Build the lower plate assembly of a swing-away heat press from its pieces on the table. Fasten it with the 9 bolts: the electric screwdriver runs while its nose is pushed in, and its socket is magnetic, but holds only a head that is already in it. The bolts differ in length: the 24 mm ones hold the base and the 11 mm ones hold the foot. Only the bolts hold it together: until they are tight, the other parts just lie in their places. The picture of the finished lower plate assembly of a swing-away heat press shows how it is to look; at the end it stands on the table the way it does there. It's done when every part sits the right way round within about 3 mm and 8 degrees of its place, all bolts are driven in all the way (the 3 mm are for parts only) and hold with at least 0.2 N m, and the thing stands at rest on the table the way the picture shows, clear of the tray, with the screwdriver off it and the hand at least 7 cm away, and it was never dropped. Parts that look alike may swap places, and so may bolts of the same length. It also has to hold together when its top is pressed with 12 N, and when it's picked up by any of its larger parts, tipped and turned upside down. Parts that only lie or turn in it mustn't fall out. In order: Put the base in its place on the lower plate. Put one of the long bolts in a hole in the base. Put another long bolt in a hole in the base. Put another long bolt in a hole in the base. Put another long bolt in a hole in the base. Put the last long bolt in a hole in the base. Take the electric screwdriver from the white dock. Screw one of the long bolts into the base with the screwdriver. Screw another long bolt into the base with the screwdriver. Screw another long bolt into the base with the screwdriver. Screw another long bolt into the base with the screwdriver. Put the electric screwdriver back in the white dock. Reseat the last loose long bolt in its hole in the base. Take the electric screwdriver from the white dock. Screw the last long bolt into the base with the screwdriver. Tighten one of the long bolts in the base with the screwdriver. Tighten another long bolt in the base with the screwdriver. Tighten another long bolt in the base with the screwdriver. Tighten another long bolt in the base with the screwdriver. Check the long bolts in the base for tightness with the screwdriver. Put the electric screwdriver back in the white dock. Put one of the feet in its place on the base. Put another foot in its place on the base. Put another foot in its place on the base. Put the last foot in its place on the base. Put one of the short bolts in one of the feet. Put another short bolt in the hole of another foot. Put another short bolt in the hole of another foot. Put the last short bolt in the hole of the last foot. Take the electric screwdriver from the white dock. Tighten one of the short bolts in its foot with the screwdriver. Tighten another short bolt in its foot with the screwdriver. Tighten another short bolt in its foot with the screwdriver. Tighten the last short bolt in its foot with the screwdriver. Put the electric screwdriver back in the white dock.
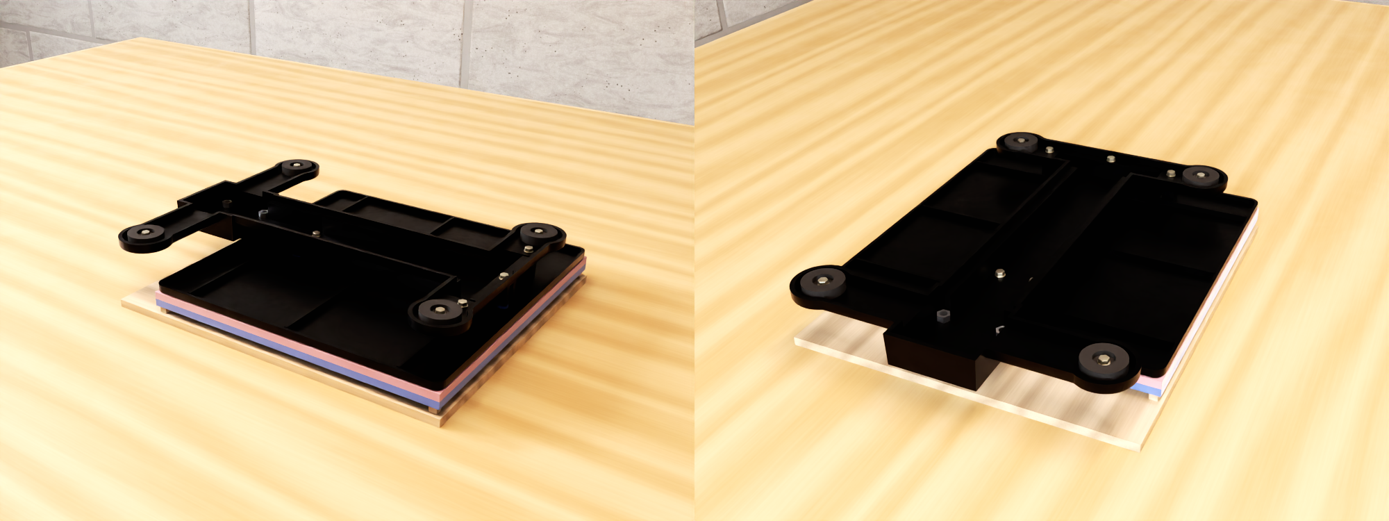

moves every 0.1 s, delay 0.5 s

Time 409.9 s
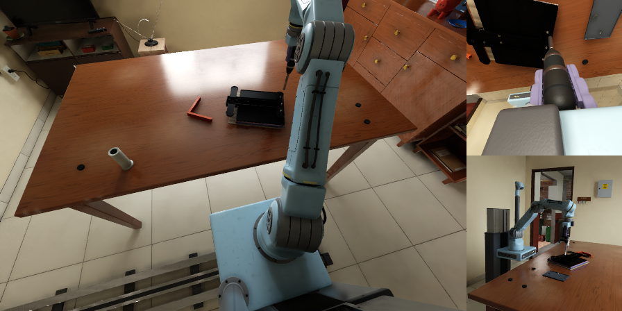C558 R556604429500600499597501524032e548549349

hold
hold
hold
hold
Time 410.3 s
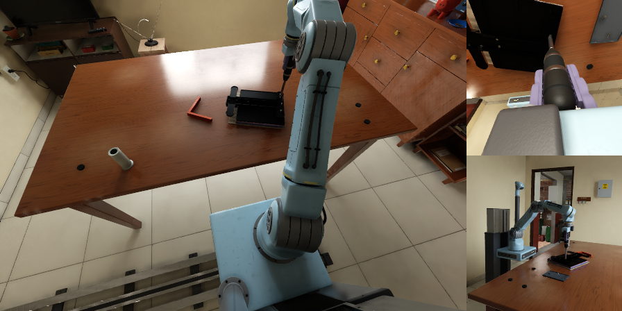C558 R556609429499600500597501523032e548549348

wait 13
R501502500
R501504500
R501506500
R500506500
R500507500
hold
hold
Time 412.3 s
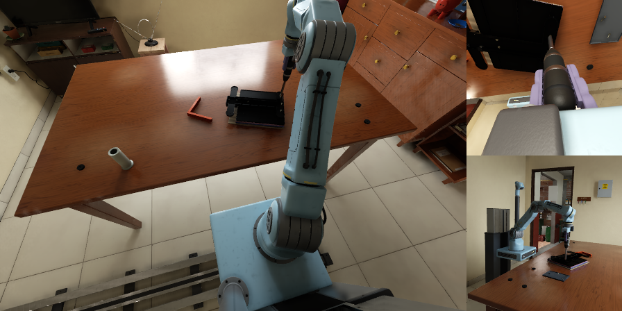C558 R556610429499600500597501523032e548549348

R500505500
hold
R500505500
hold
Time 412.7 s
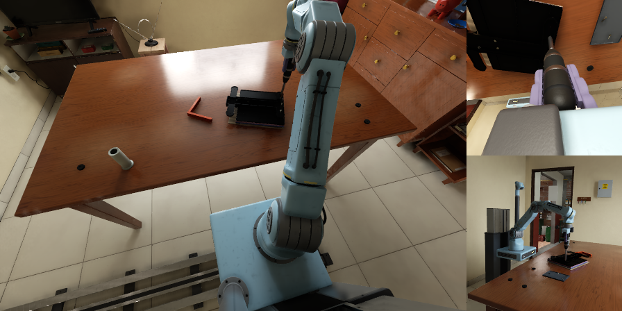C557 R556611429499600500597501524032e548549349

R500505500
R500505500
R500505500
R500505500
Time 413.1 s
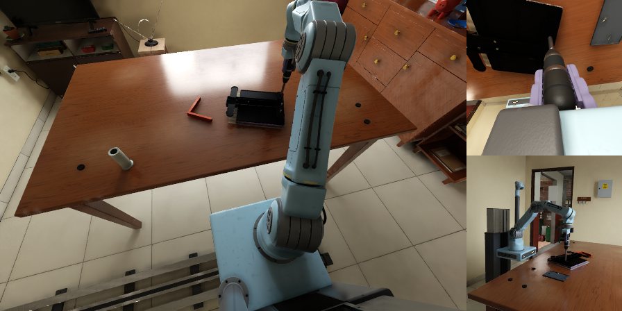C557 R556611429499600500597501524032e548549349

R500505500
R500505500
R500506500
hold
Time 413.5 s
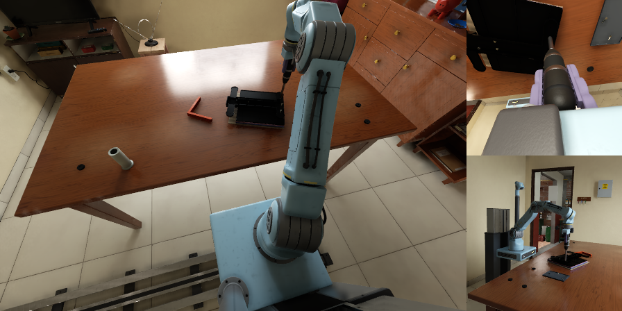C557 R556612429499600500597501524032e548549349

hold
hold
R500505500
R500506500
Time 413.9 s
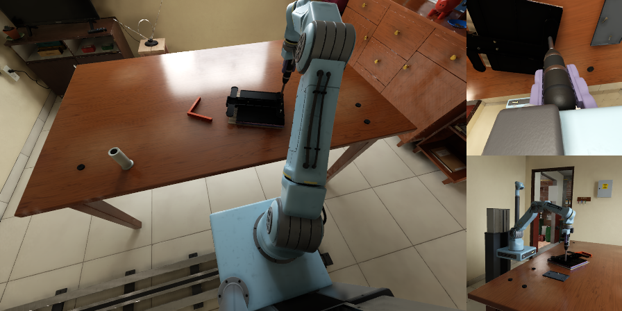C557 R556612429499600500597501524032e548549349

hold
hold
hold
hold
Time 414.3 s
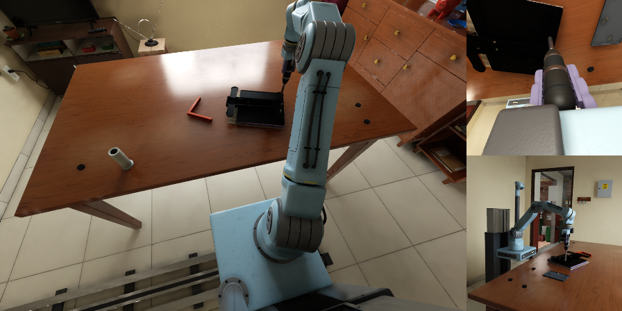C557 R556612429499600500597501524032e548549349

hold
Re494502502
hold
R500503500
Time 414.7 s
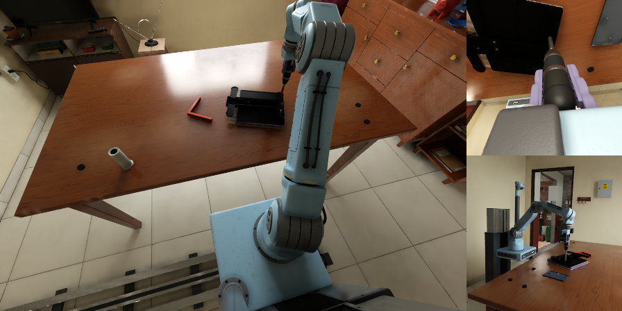C557 R556613429499600500597501524032e548549349

R501499500499500500500
R501495500
R500491500
R500487494
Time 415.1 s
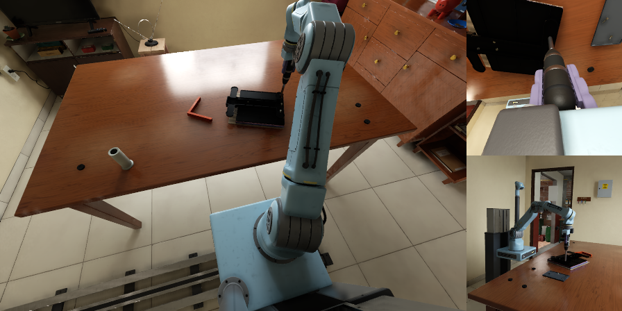C557 R556612429499600500597500523032e547549349

R499486484
R499491475
R498495471
R498499475500500499500
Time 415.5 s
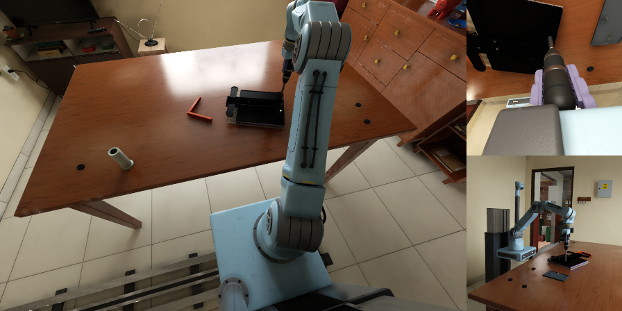C558 R556611429499600499597501523032e547549349

R499503487
R500504496
R500503499
hold
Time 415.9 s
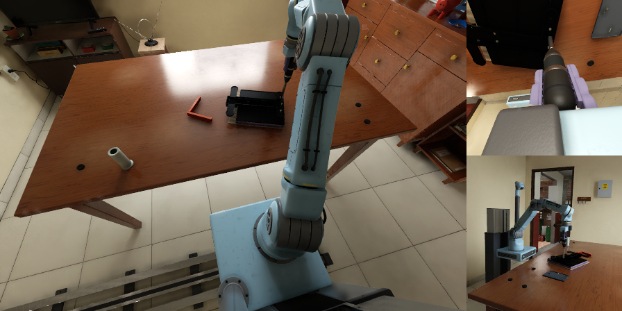C558 R556607420499600500597501523032e546540341

hold
hold
hold
hold
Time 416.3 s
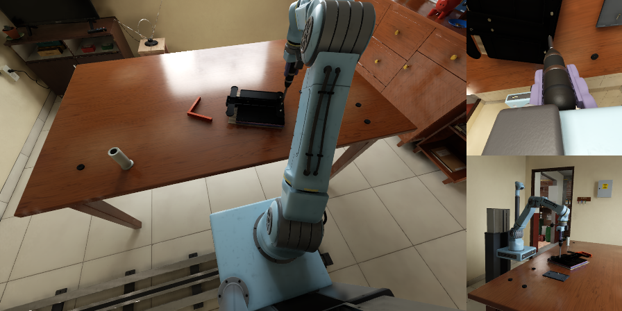C558 R556608416500600499597500523032e545538338

hold
hold
hold
hold
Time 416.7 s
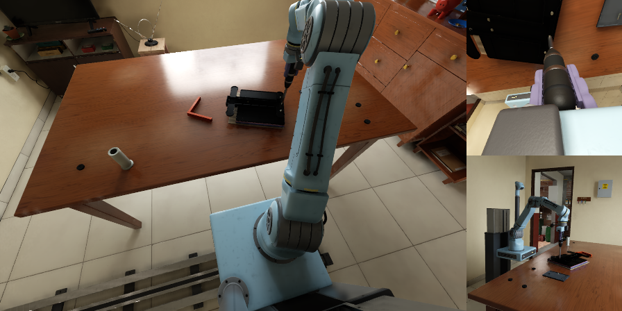C558 R556609416500600499597500523032e545538338

hold
hold
hold
hold
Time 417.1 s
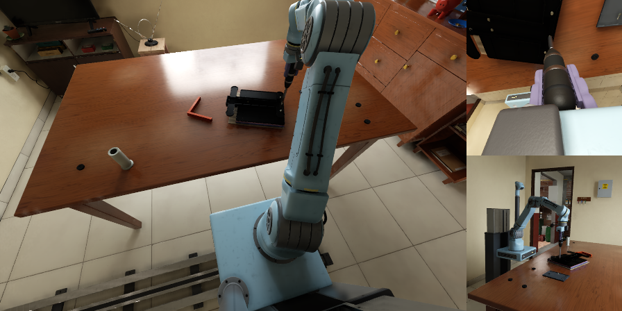C558 R556609416500600499597500523032e545538338

hold
hold
hold
hold
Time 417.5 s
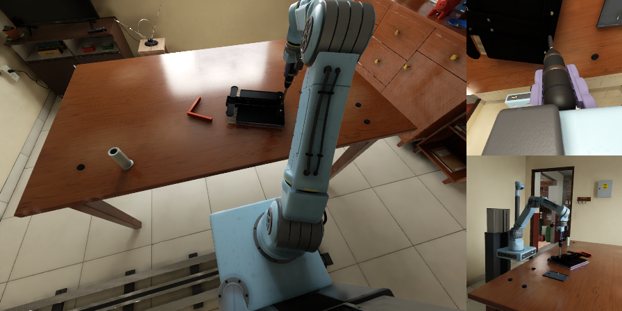C558 R556609416500600499597500523032e545538338

R500500500
R500502501
R500504502
R500505501
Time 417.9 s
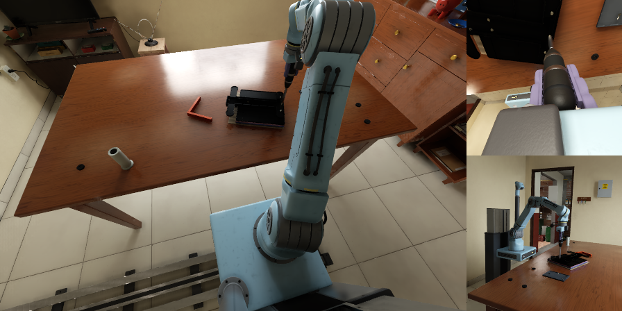C558 R556609416500600499597500523032e545538338

R500505500
R500507500
hold
hold
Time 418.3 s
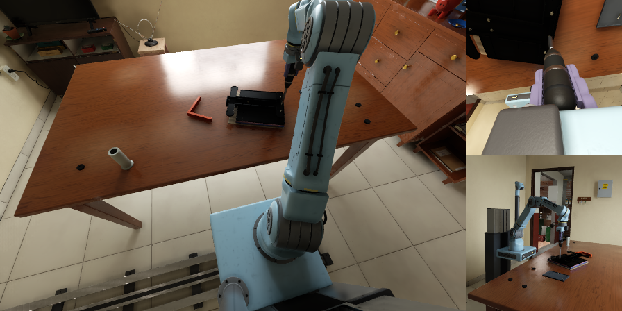C558 R556610417500600499597500523032e546539338

hold
hold
R501505500
hold
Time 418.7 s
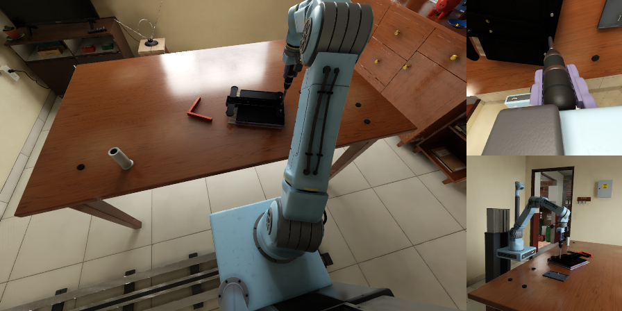C557 R556611417501600499597500523032e545539339

hold
R500504500
R500505500
hold
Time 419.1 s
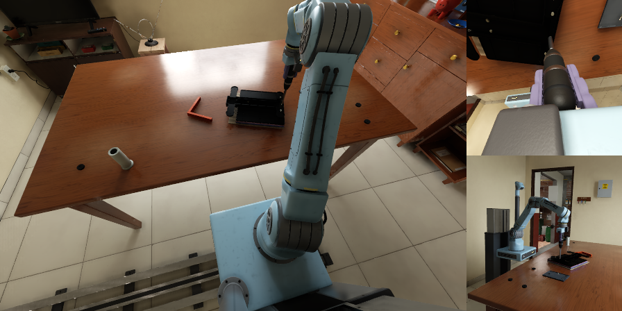C557 R555611417500600499597500523032e545539339

hold
R501505499
hold
hold
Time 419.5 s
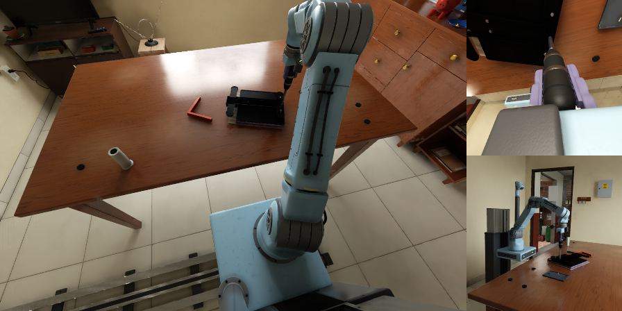C557 R556611417500600500597500523032e546539339

R500505500
hold
hold
R500505500
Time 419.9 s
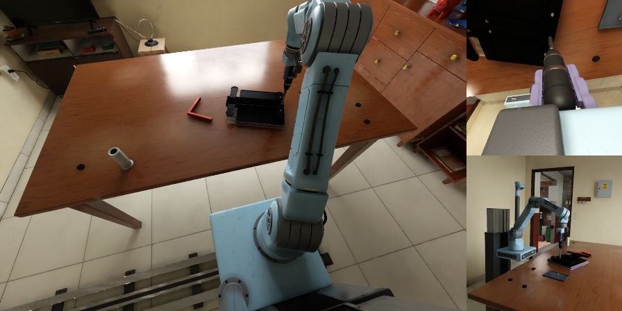C557 R556612417500600500597500523032e546539339

hold
hold
hold
hold
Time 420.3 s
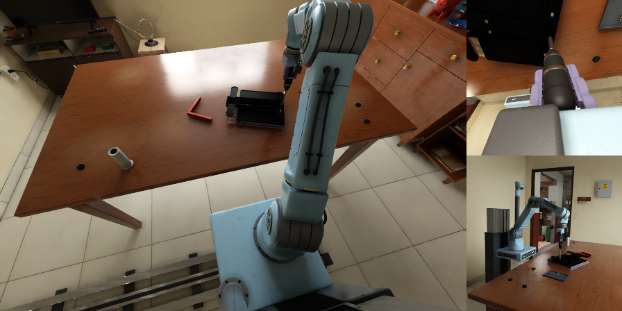C557 R556612417500600500597500523032e546539339

hold
hold
hold
R501501500
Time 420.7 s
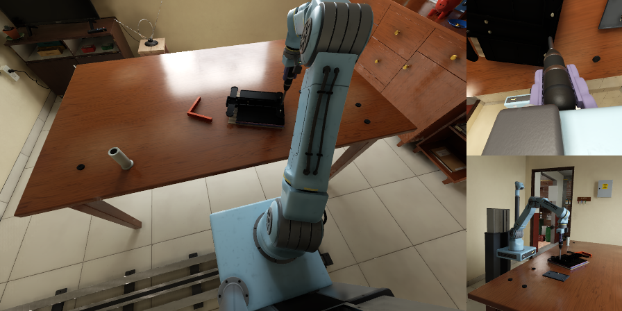C557 R555612417500600500597500523032e546539339

R501497500
R500492500
R500488499
R498486490501500500500
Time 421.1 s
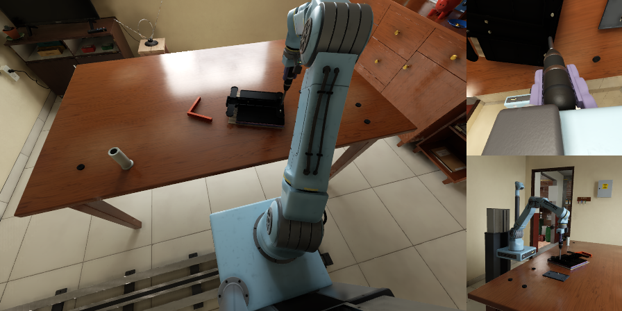C557 R555612417500600500597500523032e546539339

R496490480
R494494473
R493498473
R495501481500500500500
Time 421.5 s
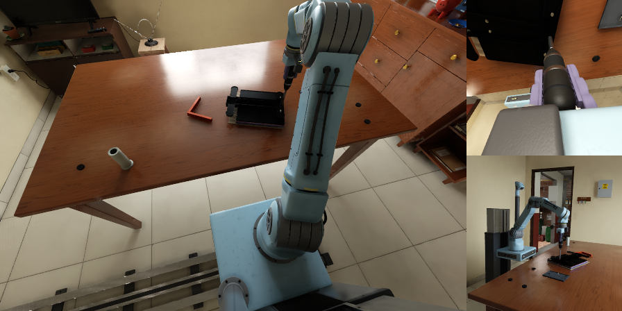C558 R555610417500600499597500523032e545538338

R498503491
R500504498
R500502499
hold
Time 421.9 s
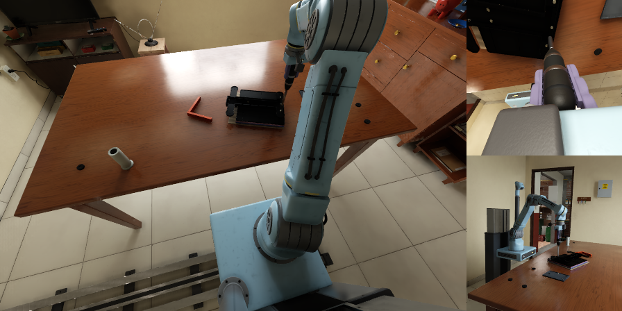C558 R553607407500600500597500523032e544531329

hold
hold
hold
hold
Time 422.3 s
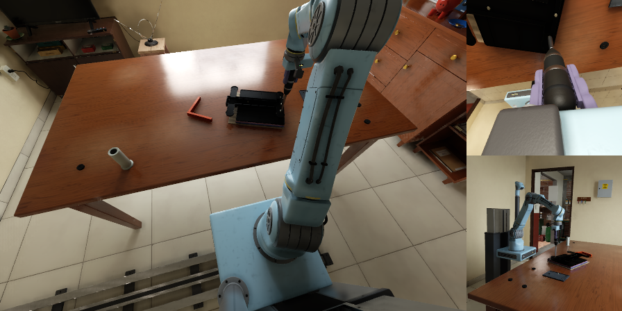C558 R553608404500600500597500523032e544530327

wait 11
R500500500
R500501500
R500504501
R500505501
R500505500
R500506501
hold
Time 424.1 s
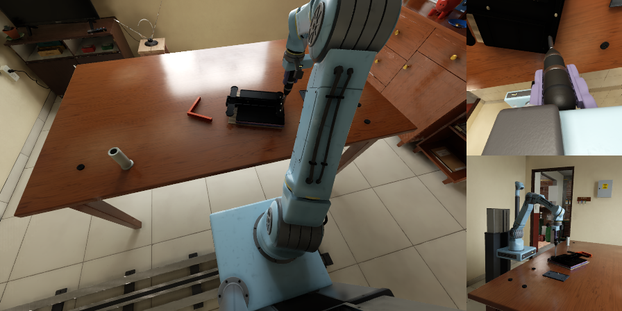C558 R553609404500600500597500523032e544530328

hold
hold
R501504500
hold
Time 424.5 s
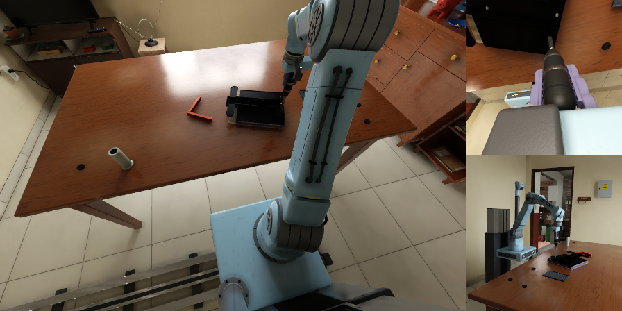C557 R552611405499600500597500523032e544531329

R501504500
hold
R501504500
R502504500
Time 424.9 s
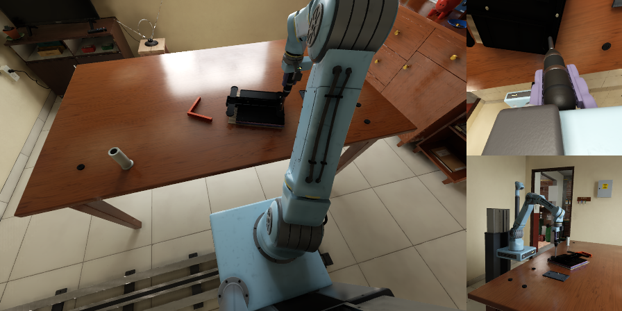C557 R552611405500600500597500523032e544531329

hold
hold
R501505500
hold
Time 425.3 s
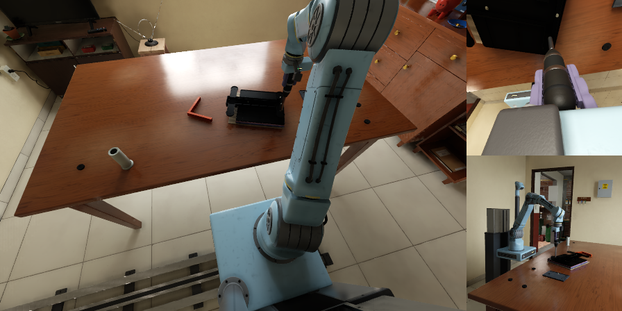C557 R552611404499600500597500523032e544531328

hold
hold
hold
hold
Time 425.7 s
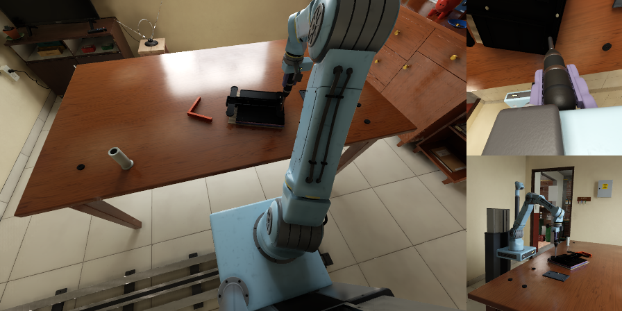C557 R553611404499600501597501523032e544530328

hold
hold
hold
hold
